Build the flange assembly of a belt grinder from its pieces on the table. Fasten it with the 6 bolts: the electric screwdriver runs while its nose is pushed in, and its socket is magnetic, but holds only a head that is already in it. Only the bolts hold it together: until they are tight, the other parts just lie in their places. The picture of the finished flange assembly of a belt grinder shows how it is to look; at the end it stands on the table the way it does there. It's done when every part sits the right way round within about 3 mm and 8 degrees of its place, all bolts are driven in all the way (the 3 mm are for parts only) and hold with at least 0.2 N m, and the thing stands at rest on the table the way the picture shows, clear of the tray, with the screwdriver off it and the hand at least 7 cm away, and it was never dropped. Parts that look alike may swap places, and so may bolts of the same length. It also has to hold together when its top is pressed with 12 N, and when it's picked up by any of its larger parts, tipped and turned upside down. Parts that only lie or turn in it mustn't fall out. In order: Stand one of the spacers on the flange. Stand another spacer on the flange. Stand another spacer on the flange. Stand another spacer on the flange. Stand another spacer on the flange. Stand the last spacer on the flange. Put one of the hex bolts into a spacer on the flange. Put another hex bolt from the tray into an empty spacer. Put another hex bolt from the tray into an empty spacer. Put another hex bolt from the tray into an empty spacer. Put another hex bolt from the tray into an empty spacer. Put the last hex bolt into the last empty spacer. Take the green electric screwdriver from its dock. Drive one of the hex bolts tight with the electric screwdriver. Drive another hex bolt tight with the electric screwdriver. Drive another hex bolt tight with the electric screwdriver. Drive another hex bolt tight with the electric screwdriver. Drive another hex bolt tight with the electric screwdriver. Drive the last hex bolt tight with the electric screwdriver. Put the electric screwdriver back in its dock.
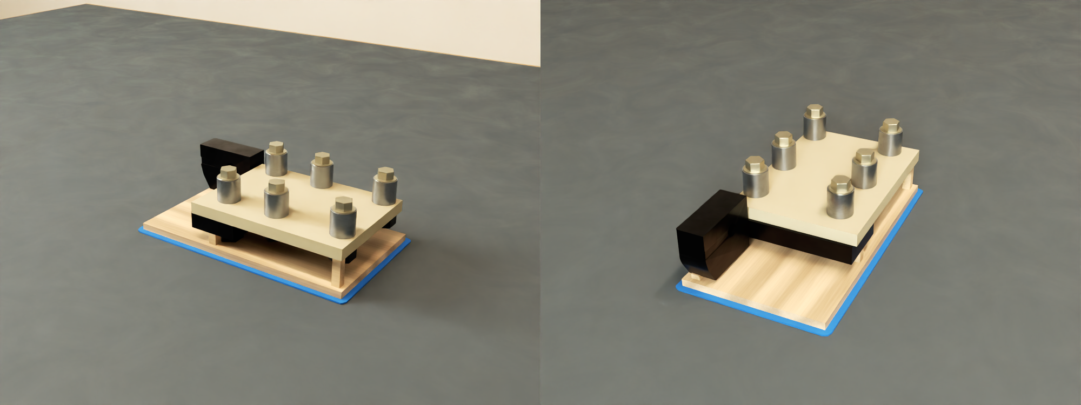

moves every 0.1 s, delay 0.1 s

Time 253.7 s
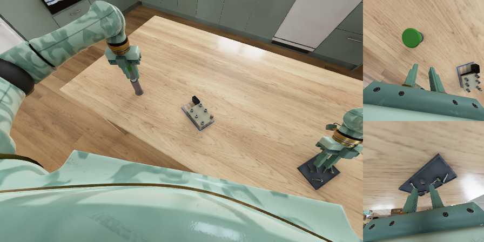C563 R647644269493584447599501487029e633553243 L449606357500600500600500500029e398557305

hold
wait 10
R500502499
R500505499
R500507500
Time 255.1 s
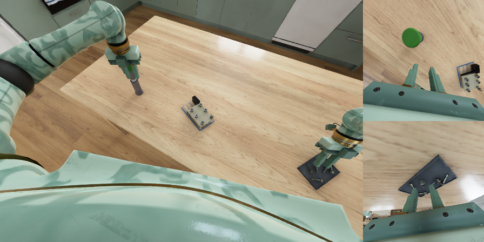C563 R647644269493585447599500488029e633554243 L449606357500600500600500500029e398557305

R500509501500499500500
R500508501
R500505500
hold
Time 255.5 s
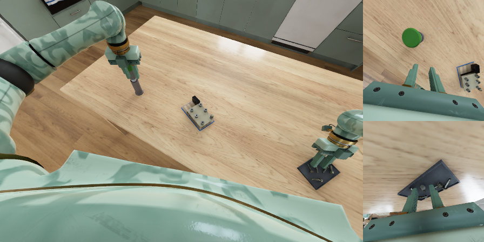C563 R647648269494585447599500489029e632556245 L449606357500600500600500500029e398557305

hold
R500500500500500500481
hold
hold
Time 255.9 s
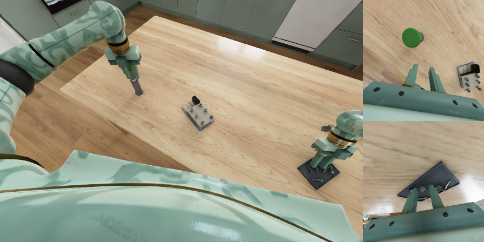C563 R647649269494585447599500489028e632557245 L449606357500600500600500500029e398557305

hold
hold
R500499499500500500496
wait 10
R499499500501500500490
R499495499
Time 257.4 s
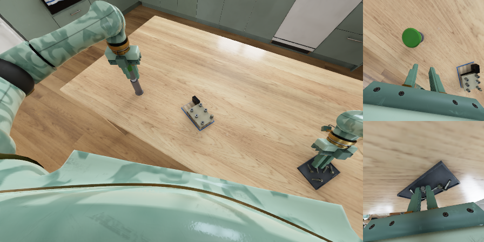C563 R647649269494585447599500489014e632557245 L449606357500600500600500500029e398557305

R496489500502500500500
R488483504504499499500
R480480508507498499500
R471480512511497499500
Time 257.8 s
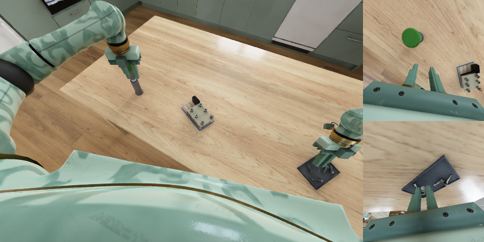C563 R644643271496587451600499490014e634553241 L449606357500600500600500500029e398557305

R464482515513496499500
R459486516514496500500
R457491516514497500500
R456492517515497500500
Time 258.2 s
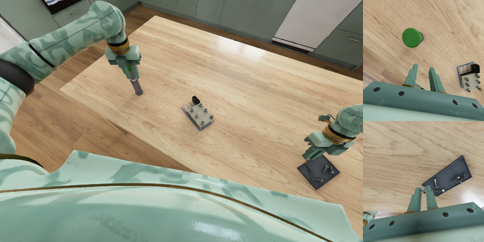C563 R628636277500595470600499496014e637547233 L449606357500600500600500500029e398557305

R456492517515496500500
R455491517515496500500
R455491518515496500500e499499507
R456493519515495501500
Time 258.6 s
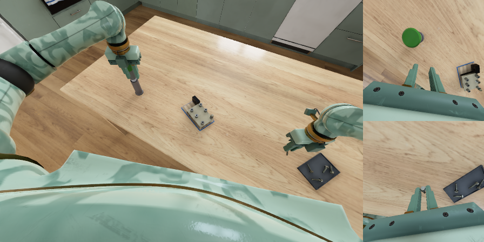C563 R608633285502600492600499501014e637546231 L449606357500600500600500500029e398557305

R458494519514495501500
R458495517514496501500
R457496517515496501500
R456495517515496501500
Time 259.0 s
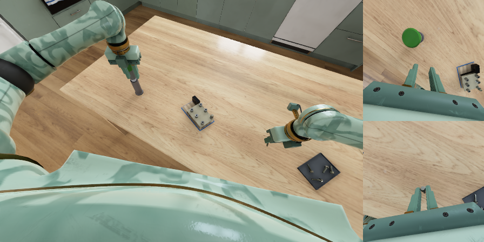C563 R589630293501599514600498508014e636548236 L449606357500600500600500500029e398557305

R456494517515496501500
R456494518515496502500
R456495517515496502500
R457495515515496502500e484519524
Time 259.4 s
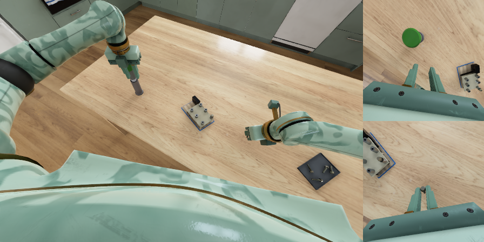C563 R569628301497593536599498513014e632555246 L449606357500600500600500500029e398557305

R457496514515496502500
R457497514515495502500
R456497515515495502500
R456499517515496502500e472526521
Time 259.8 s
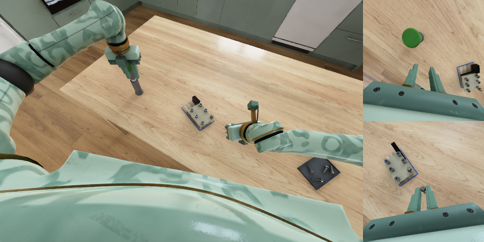C563 R550626308491583556598498520014e624564256 L449606357500600500600500500029e398557305

R457501517514496503500
R459503516513496503500
R467505513511497502500
R479508509508498501500e483513507
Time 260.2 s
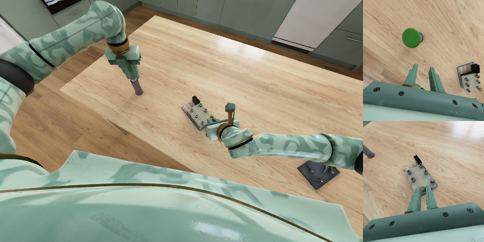C563 R531627315484569570597498524014e612576264 L449606357500600500600500500029e398557305

R490509505
R497508502502499500500
R499506500
R501503500
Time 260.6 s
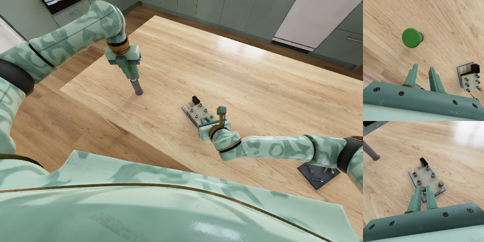C563 R526630317482565574597497526014e607580266 L449606357500600500600500500029e398557305

hold
hold
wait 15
R500500500
R500502501
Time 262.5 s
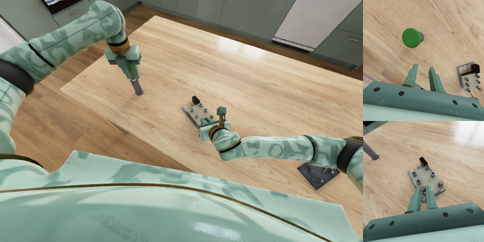C563 R527630317482565574596497526014e607580265 L449606357500600500600500500029e398557305

R499504501
R499504500
R500504500
R500504500
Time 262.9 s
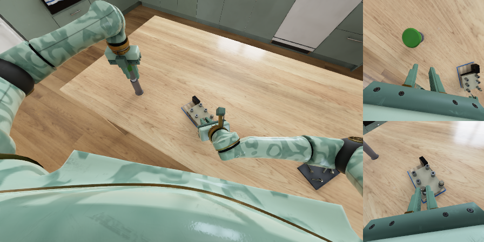C563 R526632318482565574596497526014e606580265 L449606357500600500600500500029e398557305

R500504500
R500505499
R500505499
R501505500
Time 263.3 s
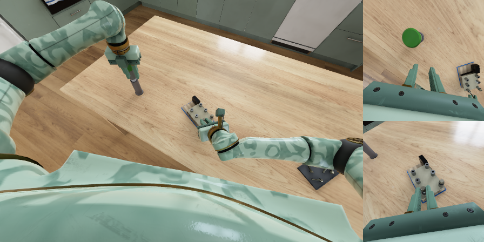C563 R527634318482565574596497526014e606581265 L449606357500600500600500500029e398557305

R501504500
R500504499
R500504499
R500504500
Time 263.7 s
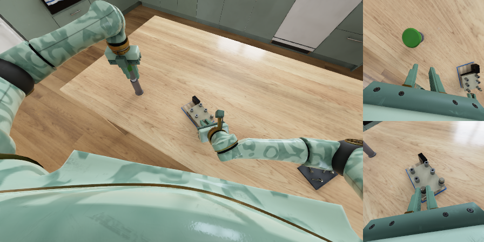C563 R527636318482565574596497526014e605582264 L449606357500600500600500500029e398557305

R500503500
hold
R500500500500500500514
R500499500500500500510
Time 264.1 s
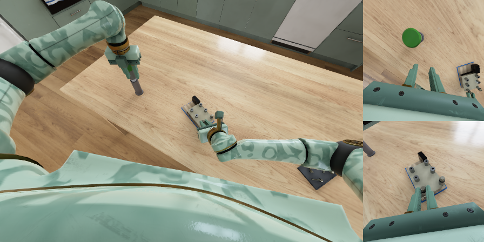C563 R527638318482565574596497526014e605582264 L449606357500600500600500500029e398557305

hold
hold
hold
hold
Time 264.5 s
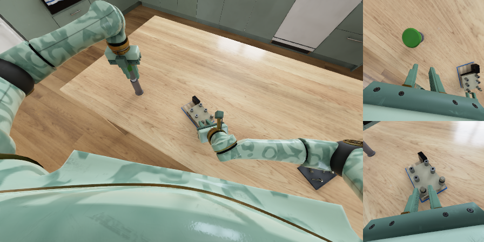C563 R527637318482565574596497526024e605582264 L449606357500600500600500500029e398557305

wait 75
R500499499
R501495499e501496503
R505491499
R512489495499501500500
R521490490499502500500
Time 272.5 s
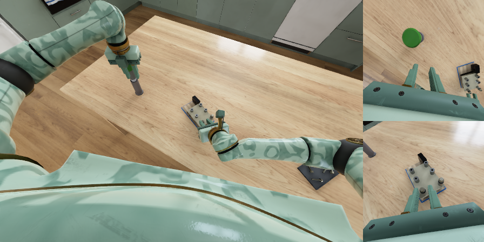C563 R528635318482565574597497526024e606581265 L449606357500600500600500500029e398557305

R532492485499502500500
R540494482498503500500e531482476
R542497480498503500500
R543499479498503500506e529478470
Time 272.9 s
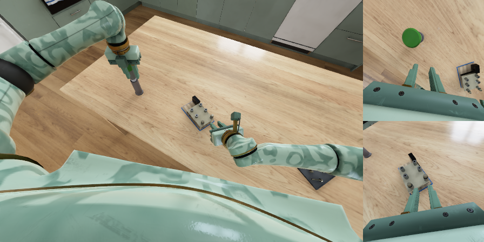C563 R541632312485567573597497523024e617575257 L449606357500600500600500500029e398557305

R542499479498503500500
R541498481498503500500
R543499481498503500500
R543500482499503500500
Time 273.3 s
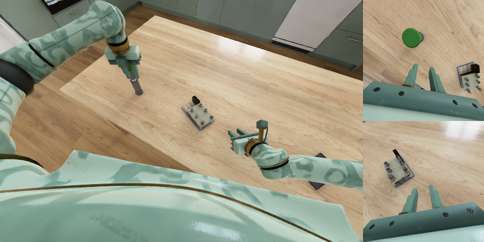C563 R560631303488569571598498518030e630565242 L449606357500600500600500500029e398557305

R544500480499503500500e515471464
R544501480498503500500
R543502480498504500500
R542502480498503500500
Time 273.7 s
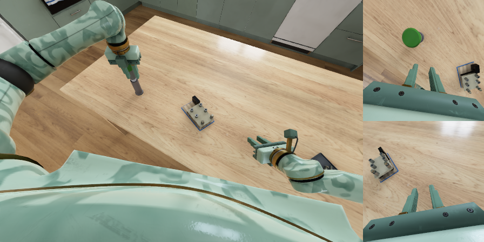C563 R579631294491571570599499514030e637553225 L449606357500600500600500500029e398557305

R542502479498503500500
R543503479498503500500
R545502481498503500500
R545502482498503500500
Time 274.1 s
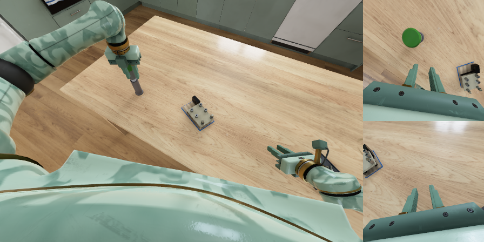C563 R598633285494573568600499509030e638542210 L449606357500600500600500500029e398557305

R543502481499503500500
R541503480499503500500
R542505481498503500500
R543507482498503500500e494498481
